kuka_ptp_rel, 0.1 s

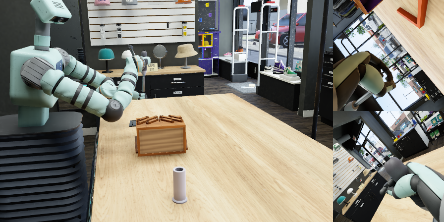R joints 63 17 -34 100 67 -45 103, 499 159 358, -27 96 -3, 96 27 -7, 0, tips 11 46 98, 17 26 96, 5 35 64. L joints 58 34 -71 123 21 -130 48, 501 106 177, 69 70 -18, -71 70 0, 0, tips 14 -34 90, 16 -44 92, 6 -37 59. Torso joints 210. Base. Camera 354 -1507 543, 16 95 -27, 99 -17 -3

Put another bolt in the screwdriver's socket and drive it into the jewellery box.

; hold
